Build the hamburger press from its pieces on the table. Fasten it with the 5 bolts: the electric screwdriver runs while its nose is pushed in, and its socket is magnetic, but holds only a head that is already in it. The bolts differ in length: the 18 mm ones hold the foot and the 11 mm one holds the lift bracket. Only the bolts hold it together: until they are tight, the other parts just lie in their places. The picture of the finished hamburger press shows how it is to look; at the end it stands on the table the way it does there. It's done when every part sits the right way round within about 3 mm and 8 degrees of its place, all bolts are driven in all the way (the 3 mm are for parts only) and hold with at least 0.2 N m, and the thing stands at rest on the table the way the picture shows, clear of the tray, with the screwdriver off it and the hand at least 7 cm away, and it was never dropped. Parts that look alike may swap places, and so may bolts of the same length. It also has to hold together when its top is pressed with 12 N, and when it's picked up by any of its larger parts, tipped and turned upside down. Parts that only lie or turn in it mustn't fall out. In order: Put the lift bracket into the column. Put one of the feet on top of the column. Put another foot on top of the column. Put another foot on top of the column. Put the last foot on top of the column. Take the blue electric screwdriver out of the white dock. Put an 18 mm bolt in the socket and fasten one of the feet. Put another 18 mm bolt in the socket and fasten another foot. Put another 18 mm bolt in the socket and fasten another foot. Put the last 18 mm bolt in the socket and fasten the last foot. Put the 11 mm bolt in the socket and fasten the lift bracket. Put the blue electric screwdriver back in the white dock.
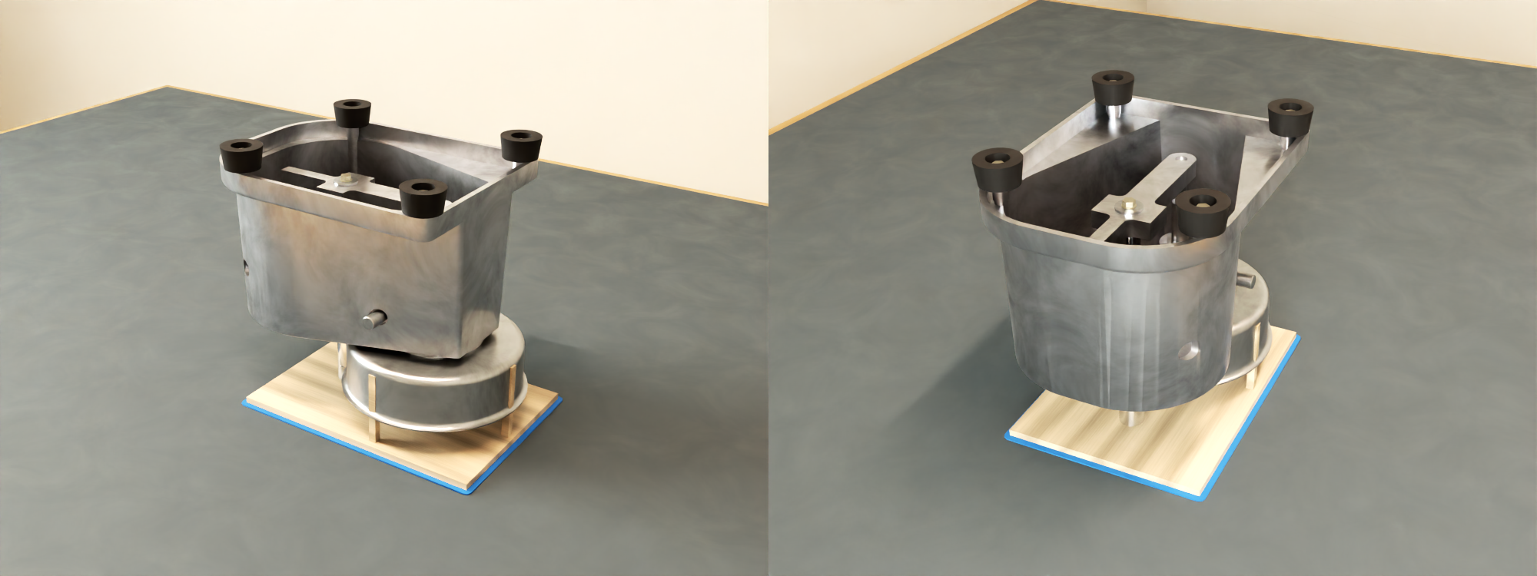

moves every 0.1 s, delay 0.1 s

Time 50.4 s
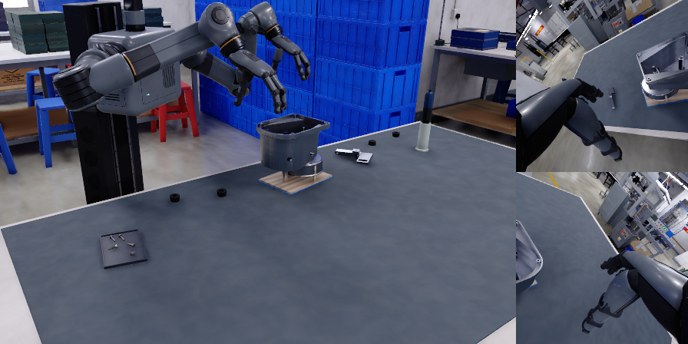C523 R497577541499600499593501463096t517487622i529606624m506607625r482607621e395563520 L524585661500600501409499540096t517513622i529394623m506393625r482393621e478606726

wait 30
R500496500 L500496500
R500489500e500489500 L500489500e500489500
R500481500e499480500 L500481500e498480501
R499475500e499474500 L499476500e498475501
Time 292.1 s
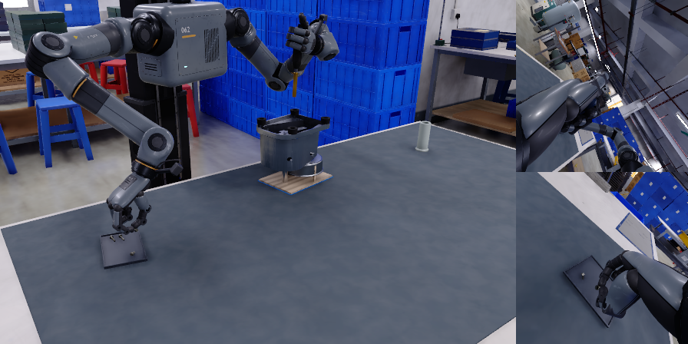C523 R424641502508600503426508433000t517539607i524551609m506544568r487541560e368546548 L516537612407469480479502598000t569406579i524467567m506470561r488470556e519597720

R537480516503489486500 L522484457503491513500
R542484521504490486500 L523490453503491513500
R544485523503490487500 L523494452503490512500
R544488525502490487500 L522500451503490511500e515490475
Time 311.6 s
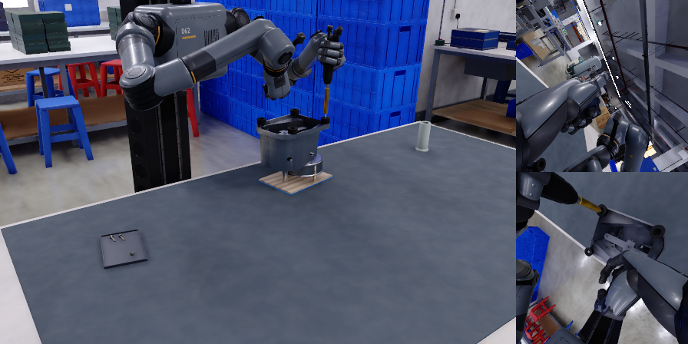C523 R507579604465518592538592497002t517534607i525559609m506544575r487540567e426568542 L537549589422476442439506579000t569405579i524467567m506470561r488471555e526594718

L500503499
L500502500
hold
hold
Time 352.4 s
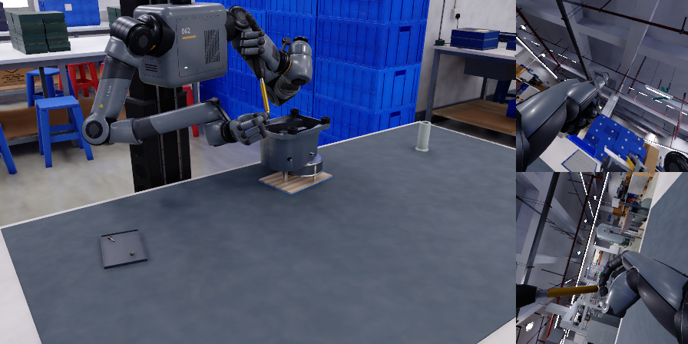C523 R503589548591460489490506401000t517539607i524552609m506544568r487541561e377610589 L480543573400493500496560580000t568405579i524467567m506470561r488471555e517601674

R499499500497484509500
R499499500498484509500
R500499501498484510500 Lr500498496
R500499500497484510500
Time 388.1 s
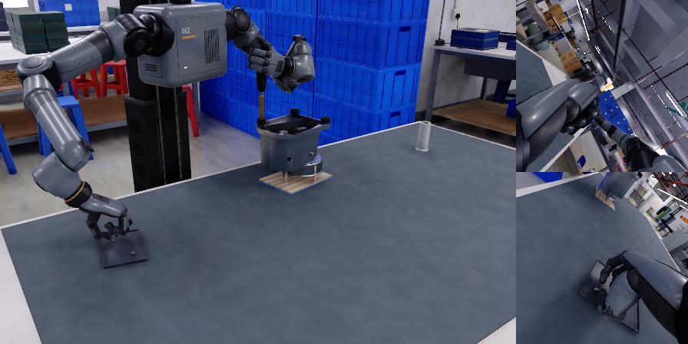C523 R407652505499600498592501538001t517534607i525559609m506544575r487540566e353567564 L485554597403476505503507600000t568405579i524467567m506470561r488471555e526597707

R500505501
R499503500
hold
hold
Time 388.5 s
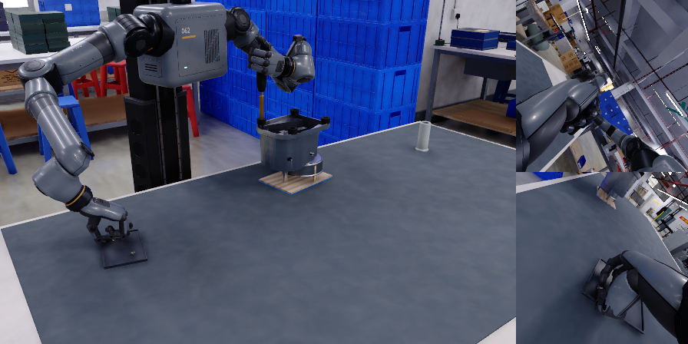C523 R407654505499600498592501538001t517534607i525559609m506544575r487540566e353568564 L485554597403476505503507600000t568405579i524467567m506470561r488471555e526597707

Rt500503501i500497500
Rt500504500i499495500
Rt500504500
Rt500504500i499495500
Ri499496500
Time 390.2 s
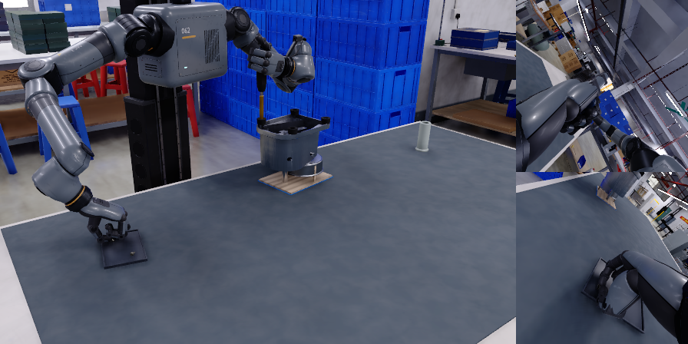C523 R406654505499600498592501538000t517539606i524552609m506544568r487541560e353568564 L485554597403476505503507600000t568405579i524467567m506470561r488471555e526597707

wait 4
Rt500502500
hold
hold
hold
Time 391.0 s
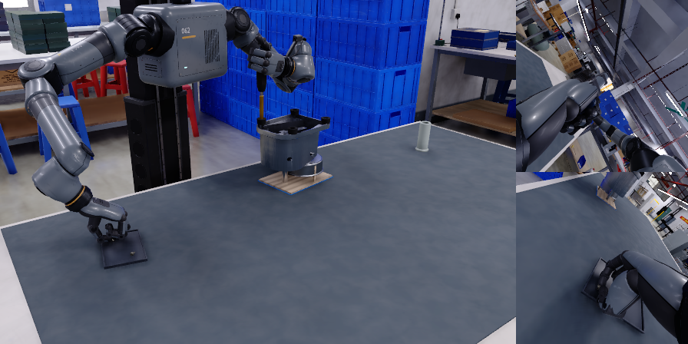C523 R406654505499600498592501538000t517539607i524552609m506544568r487541560e353568564 L485554597403476505503507600000t568405579i524467567m506470561r488471555e526597707

hold
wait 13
R500497500
R500489500
R501480501501500500500
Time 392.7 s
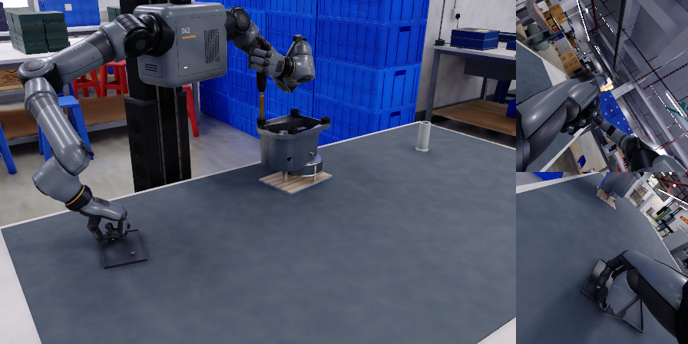C523 R406652505499600498592501538000t517539607i524552609m506544568r487541560e353567564 L485554596403476505503507600000t568405579i524467567m506470561r488471555e526597707

R505473502504502499500
R510473504508505499500e499487496
R516477504512507498500i500496498
R521481505514509497500
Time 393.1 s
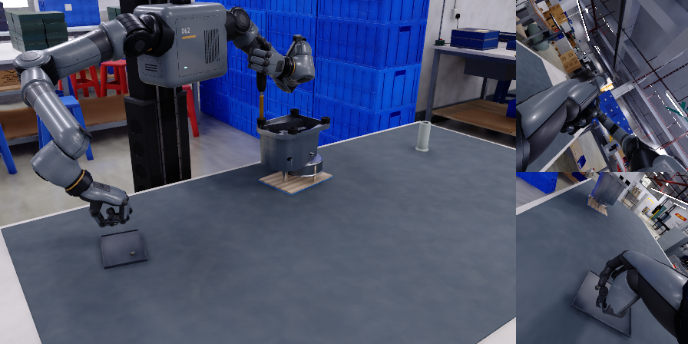C523 R411641507501600509595496532000t517539607i524552609m506544568r487541560e352562563 L485554597403476505503507600000t568405579i524467567m506470561r488471555e526597707

R525483506515510497500t501502500
R528485508516510497500t501503499
R533487510516510497500
R536488511516510497500e509506493
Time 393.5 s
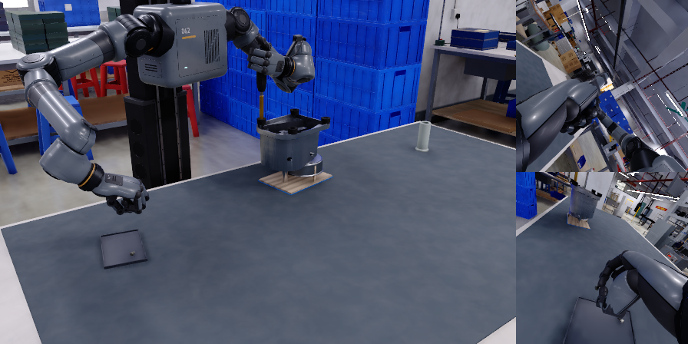C523 R424634510509594532598486515000t517539607i524551609m506544568r487541560e356565560 L485554597403476505503507600000t568405579i524467567m506470561r488471554e526597707

R538489512515510497500
R540490512515510497500
R542492513515510496500
R543493514515510496500e511511496
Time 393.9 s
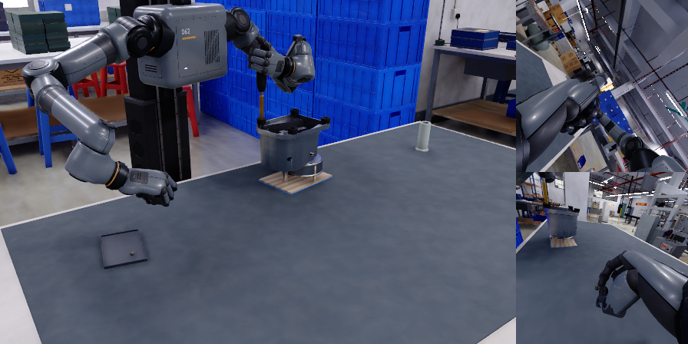C523 R442630516519584551598480496000t517539607i524551609m506544568r487541560e360569558 L485554597403476505503507600000t568405579i524467567m506470561r488471554e526597707

R543493515515510497500
R543493515515510497500 L499495501
R544493516515510497500 L499485501
R544493516515510497500 L500476497499499499500
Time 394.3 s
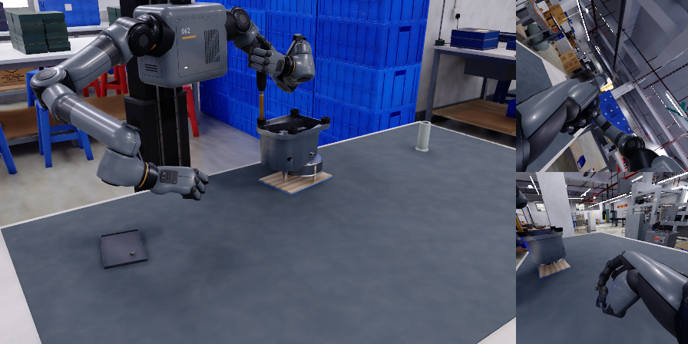C523 R462627523531569566595480476000t517539607i524551609m506544568r487541560e366574556 L485551597403476505503507600000t568405579i524467567m506470561r488471555e527596706

R543494516515510497500e511512498 L501471488497497499500
R542494516515510497500 L502470477494495499500
R541493516516511497500 L501474464493494498500
R538492516515511497500 L500482456492493498500e505492459
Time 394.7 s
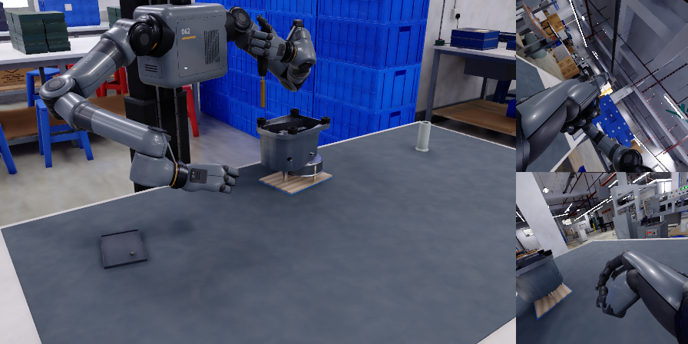C523 R481623530544550575589484458000t517539607i524551609m506544568r487541560e371580555 L486538587403478501498515599000t568405579i524467567m506470561r488471555e531593695

R535492515515510497500i500496497 L500490453492492498500
R533490514515510497500 L500497452493491498500
R530489514515510498500e506504500 L500506453492491497500
R526488514515511498500 L500515458492491497500
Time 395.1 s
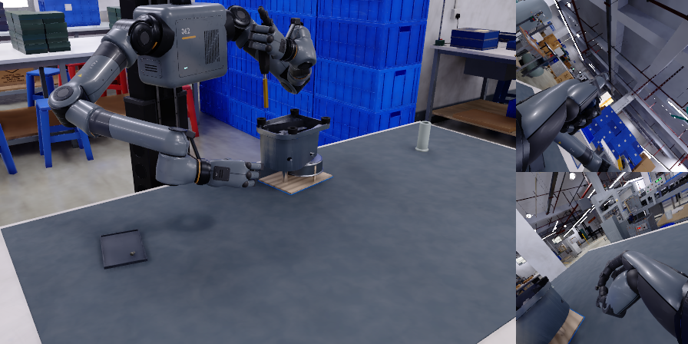C523 R497618537557530576581492442000t517539607i524551609m506544568r487541560e375584555 L486537566402480493487527595000t568405579i524467567m506470561r488471555e528592677

R522487513515511497500 L501522468494492497500
R517485513514510497500 L501525480496494498500
R513480513513508498500e496500502 L501522490498496499500
R509478511509506499500 L501515497
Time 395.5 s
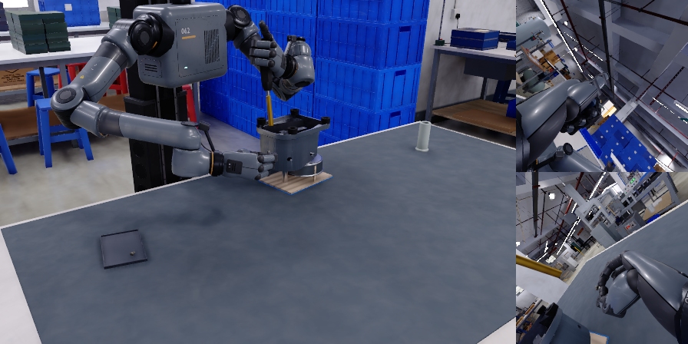C523 R505611542569511572572504431000t517539607i524551609m506544568r487541560e375584556 L486546555403481486480534592000t568405579i524467567m506470561r488471554e520597670

R504481508505503499500 L501507500
R500486505 L500501500
hold
hold
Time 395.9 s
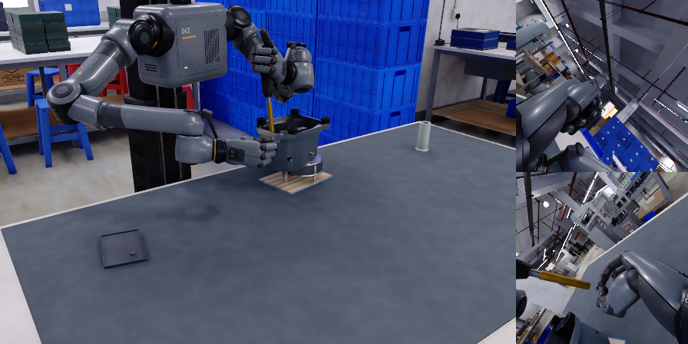C523 R506605544571507570570506429000t517539607i524551609m506544568r487541560e373581555 L487548555403481485479534592000t568405579i524467567m506470561r488471554e520597671

hold
hold
hold
hold
hold
L500500500
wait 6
Rt501502500
hold
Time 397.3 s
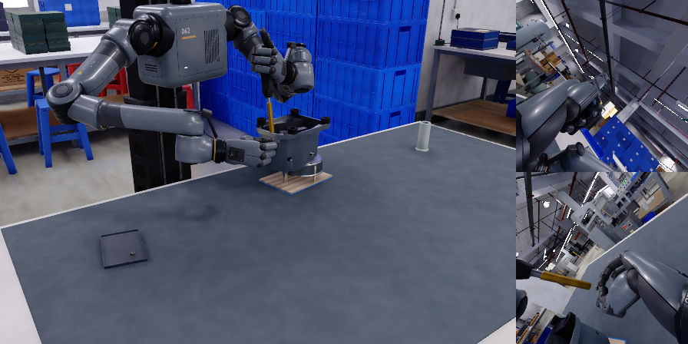C523 R506605544571507570570506429000t517539607i524551609m506544568r487541560e373581555 L487549555403481485479534592000t568405579i524467567m506470561r488471554e520597671

hold
hold
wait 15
R499497502500501501500
R499495503501501502500
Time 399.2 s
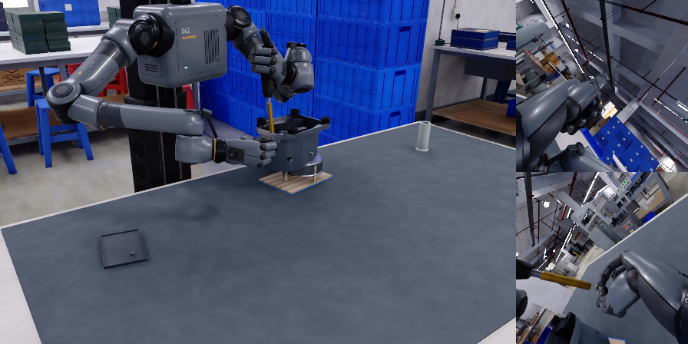C523 R506605544571507570570506429000t517539607i524551609m506544568r487541560e373580555 L487549555403481485479534592000t568405579i524467567m506470561r488471554e520597671

R499493504502501503500
R499493504502501503500
R499495503
R500497502500500501500
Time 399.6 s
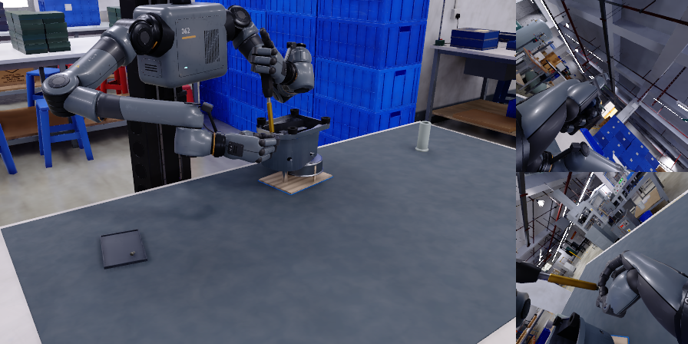C523 R506602545572509569568511428000t517539607i524551609m506544568r487541560e372574552 L487548555403481485479534592000t568405579i524467567m506470561r488471554e520597671

R500497501
R500497500
R501497500
R501498499
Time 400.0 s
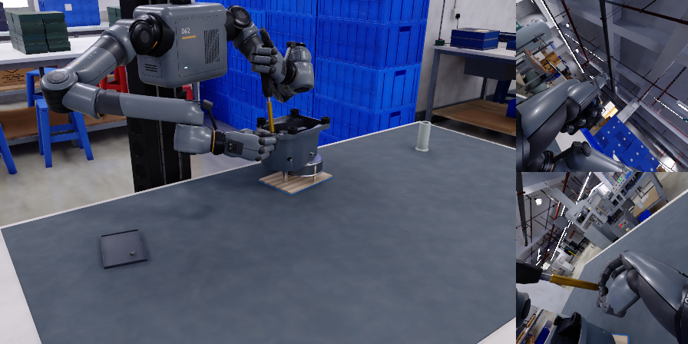C523 R506602545572509569568511428000t516539607i524551609m506544568r487541560e372573551 L487548555403482485479534592000t568405579i524467567m506470561r488471554e520597671

R501499499
R500498499
R500498498
hold
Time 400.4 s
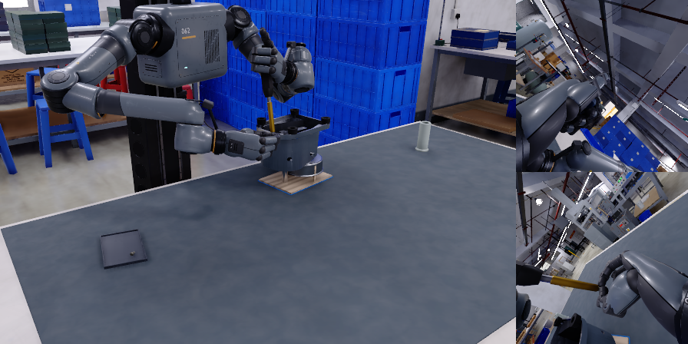C523 R506601545571509569568511428000t516539607i524551609m506544568r487541560e372573551 L487548555403482485480534592000t568405579i524467567m506470561r488471554e520597671

R500499500504500501500
R500500501509500504500
R499500502513500505500t503502499e501492496
R499500502515500505500
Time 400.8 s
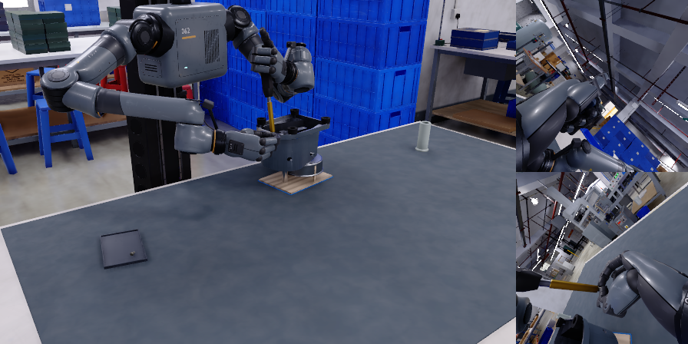C523 R506601545571505570568520429000t516539607i524551609m506544568r487541560e373570550 L487548555403482485480534592000t568405579i524467567m506470561r488471554e520597671

R499501503512504503500
R499500504506511499500t503503499i500495496m500500499
R498500504503516496500m500500498r500501499
R498500504503518495500t503504499i500494496r500501498
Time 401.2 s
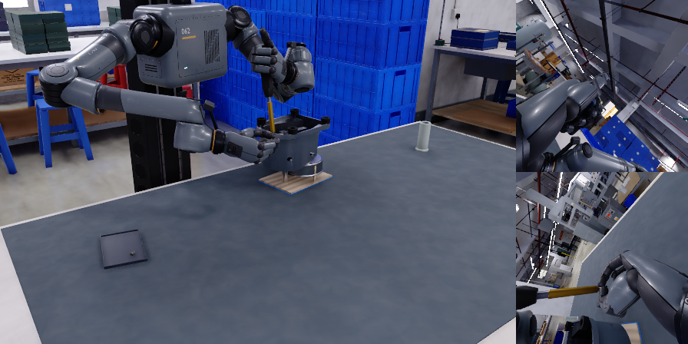C523 R506602545578496562560532426000t516539607i524551609m506544567r487541560e371569550 L487548555403482485480534592000t568405579i524467567m506470561r488471554e520597671

R499500504503518495500m500501498r500501498e498503502
R500500503503517495500m500501498r500501498
R501500503503517495500t503504498m500501498
R500500503503518496500r500500499
